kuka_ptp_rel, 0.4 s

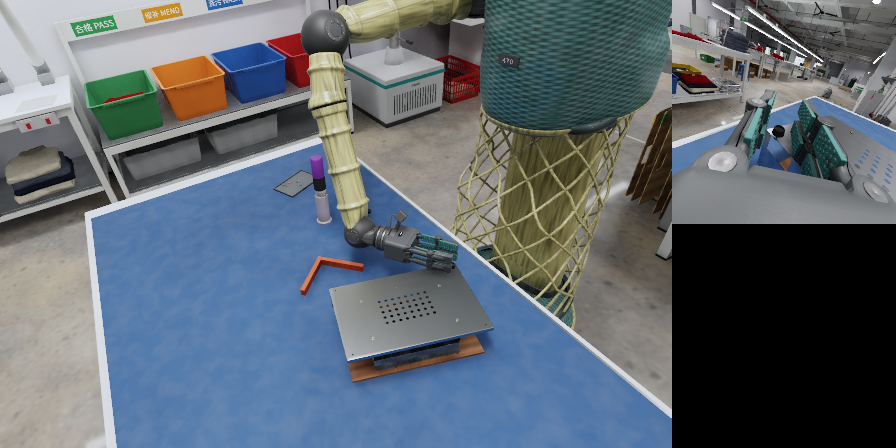R joints 93 3 25 88 60 -70 16, 582 173 120, -41 91 0, 91 41 0, 32. Torso joints 767. Base. Camera 1188 669 831, -42 -67 -61, -80 59 -9

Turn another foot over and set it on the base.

PTP_REL {A1 0.68, A2 0.37, A3 -0.01, A4 0.59, A5 -0.11, A6 -0.06, A7 0.17}
GRIP(32.0)
